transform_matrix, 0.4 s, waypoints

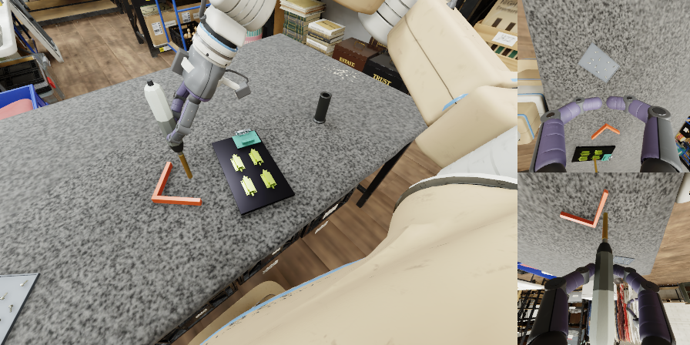R 425 -103 258, 20 57 -80, -93 36 2, 20, tips 0 -18 146, 0 18 146. L 402 354 252, 22 -5 -98, 97 12 21, 5, tips 0 12 128, 0 -10 128. Base. Head -37 52. Camera 89 -44 521, 49 -37 -79, -60 -80 0
right matrix: -0.299 -0.933 0.201 0.425 -0.737 0.360 0.572 -0.103 -0.606 0.023 -0.795 0.258; gripper: 0.020; thumb: 0.000 -0.018 0.146; index: 0.000 0.018 0.146
left matrix: -0.112 0.970 0.216 0.402 0.991 0.125 -0.046 0.354 -0.072 0.209 -0.975 0.252; gripper: 0.005; thumb: 0.000 0.012 0.128; index: 0.000 -0.010 0.128
base: 0.000 0.000 0.000
head: -0.646 0.907

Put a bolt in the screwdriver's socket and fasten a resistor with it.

right matrix: -0.299 -0.933 0.201 0.425 -0.736 0.359 0.574 -0.103 -0.607 0.024 -0.794 0.259; gripper: 0.005; thumb: 0.000 0.014 0.128; index: 0.000 -0.027 0.113
left matrix: 0.325 0.943 0.075 0.417 0.946 -0.323 -0.038 0.335 -0.012 0.083 -0.996 0.131; gripper: 0.009; thumb: 0.000 0.013 0.130; index: 0.000 -0.013 0.131
